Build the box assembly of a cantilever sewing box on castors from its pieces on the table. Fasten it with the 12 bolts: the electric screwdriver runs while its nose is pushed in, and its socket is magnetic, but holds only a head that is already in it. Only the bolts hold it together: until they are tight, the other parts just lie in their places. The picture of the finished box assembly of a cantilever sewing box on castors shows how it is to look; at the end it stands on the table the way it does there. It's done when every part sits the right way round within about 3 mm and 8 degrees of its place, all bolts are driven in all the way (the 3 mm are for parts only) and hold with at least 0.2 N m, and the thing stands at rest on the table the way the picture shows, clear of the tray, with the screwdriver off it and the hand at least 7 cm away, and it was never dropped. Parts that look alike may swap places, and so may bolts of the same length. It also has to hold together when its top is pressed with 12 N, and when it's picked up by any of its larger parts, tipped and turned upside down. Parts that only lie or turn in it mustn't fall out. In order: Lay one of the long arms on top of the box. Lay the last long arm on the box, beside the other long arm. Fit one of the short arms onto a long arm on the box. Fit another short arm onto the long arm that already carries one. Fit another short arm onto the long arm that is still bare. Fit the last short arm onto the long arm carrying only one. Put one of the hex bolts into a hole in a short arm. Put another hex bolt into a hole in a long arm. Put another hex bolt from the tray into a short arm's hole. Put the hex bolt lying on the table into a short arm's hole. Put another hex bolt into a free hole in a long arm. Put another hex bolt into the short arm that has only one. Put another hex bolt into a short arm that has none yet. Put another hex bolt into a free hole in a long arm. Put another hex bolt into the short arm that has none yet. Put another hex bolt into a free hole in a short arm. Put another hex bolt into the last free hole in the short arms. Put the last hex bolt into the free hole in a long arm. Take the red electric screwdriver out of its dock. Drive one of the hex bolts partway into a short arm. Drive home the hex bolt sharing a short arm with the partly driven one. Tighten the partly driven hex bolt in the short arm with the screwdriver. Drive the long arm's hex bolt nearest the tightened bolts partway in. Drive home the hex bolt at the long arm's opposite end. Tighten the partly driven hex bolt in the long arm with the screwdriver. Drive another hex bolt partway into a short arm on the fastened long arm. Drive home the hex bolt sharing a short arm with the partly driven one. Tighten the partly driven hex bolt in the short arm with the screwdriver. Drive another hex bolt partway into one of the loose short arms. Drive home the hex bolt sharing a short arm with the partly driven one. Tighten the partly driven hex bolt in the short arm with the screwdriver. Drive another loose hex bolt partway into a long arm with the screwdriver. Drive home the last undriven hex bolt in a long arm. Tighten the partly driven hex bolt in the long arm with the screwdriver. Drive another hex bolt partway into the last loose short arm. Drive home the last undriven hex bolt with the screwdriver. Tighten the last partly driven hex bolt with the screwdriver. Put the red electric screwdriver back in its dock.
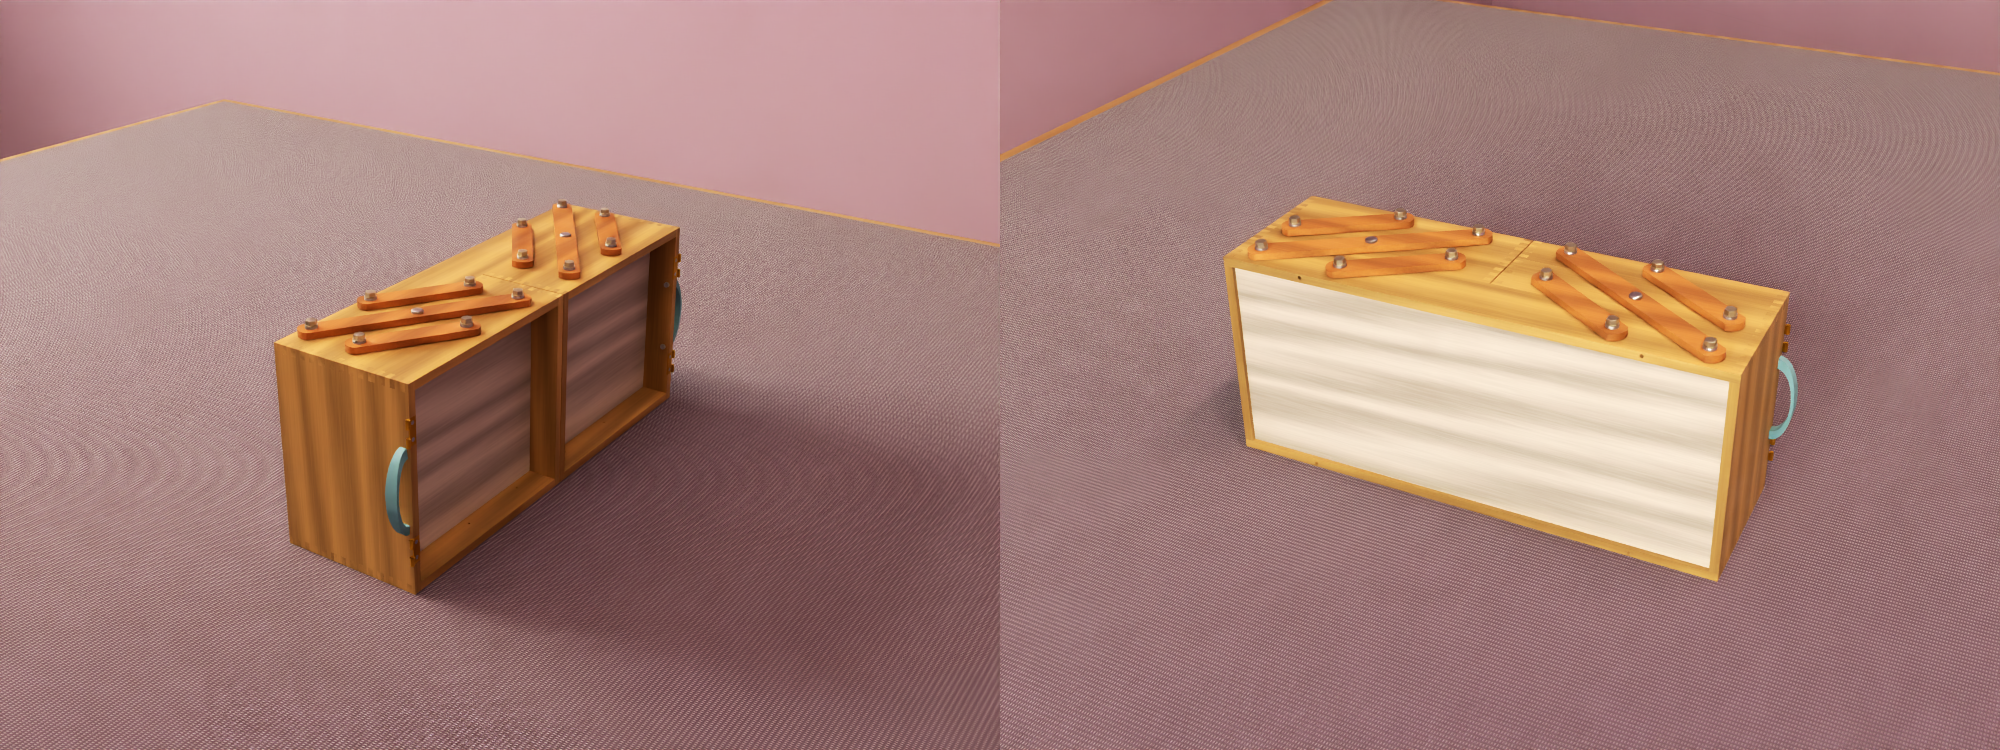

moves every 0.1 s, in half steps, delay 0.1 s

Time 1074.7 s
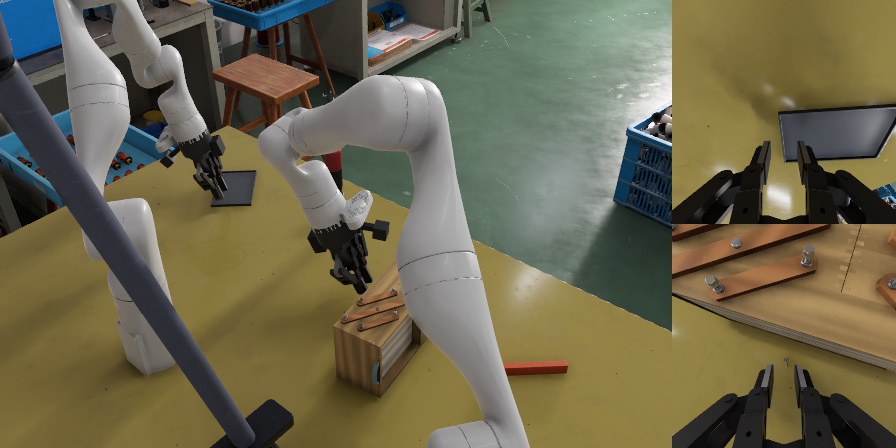C537 R503715498538592494474504404024e514601447 L421723590527596496507502600030e393585544

R504536498492492494500
R505530496
R504520498
R503510500
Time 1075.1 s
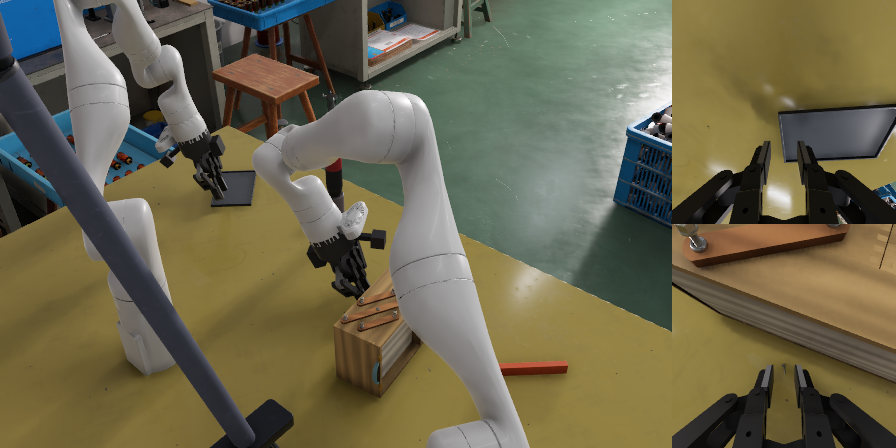C537 R504722498542590491479500402024e511608451 L421723590527596496507502600030e393585544

R503504500
hold
R500500500
hold
hold
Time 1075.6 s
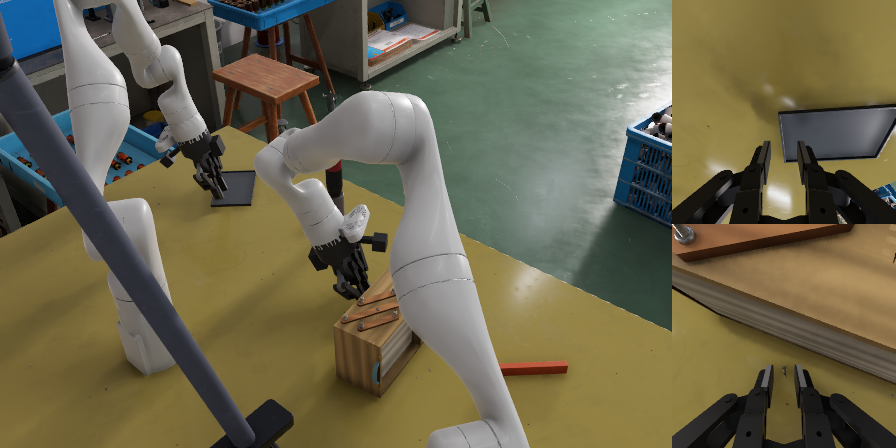C537 R504723498542590491479501402024e511609451 L421723590527596496507502600030e393585544

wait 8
R501502498
R503506500500500500492
R503510500
R504514501
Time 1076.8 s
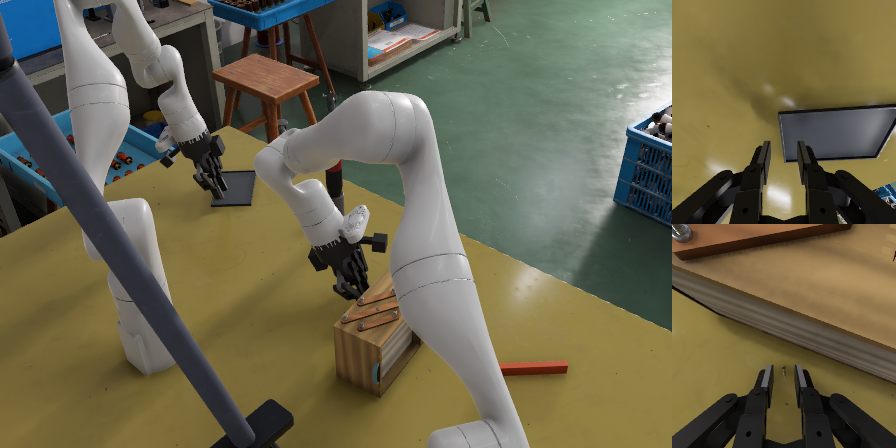C537 R504723498542591492479501402024e511609451 L421723590527596496507502600030e393585544

R506518499
R507518498
R507518498
R506516499
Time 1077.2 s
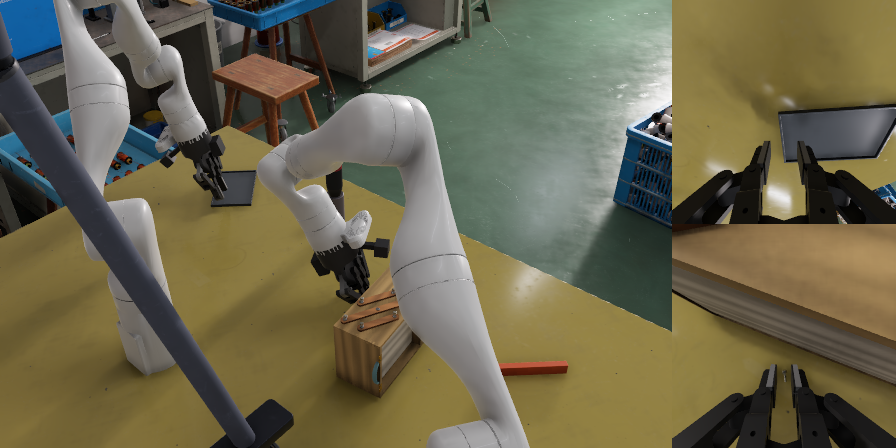C537 R505727497542590491479500402016e511610452 L421723590527596496507502600030e393585544

R504512498
R503508500
hold
R500504500
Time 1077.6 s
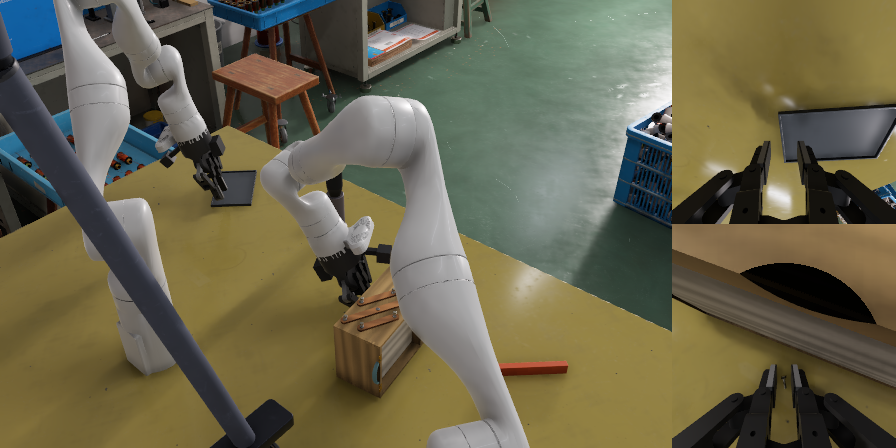C537 R506729497542591492479501402016e512611453 L421723590527596496507502600030e393585544

hold
R500502500500500500496
hold
hold
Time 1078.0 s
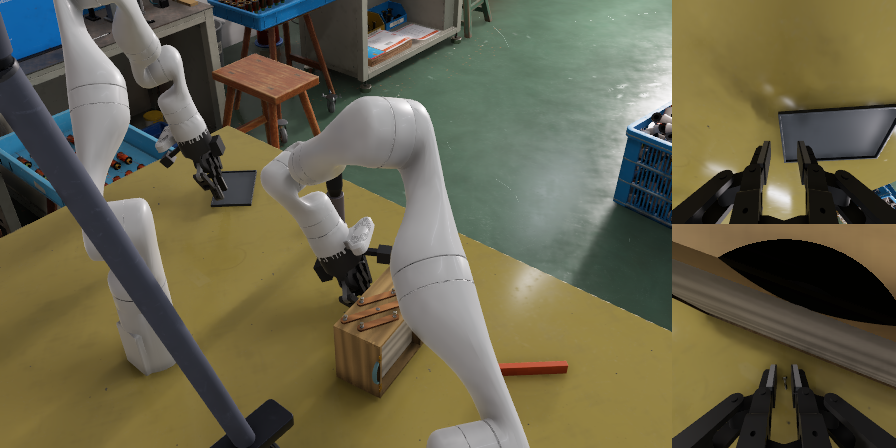C537 R506730497542591491479501402015e512611453 L421723590527596496507502600030e393585544

hold
R500500500500500500496
hold
hold
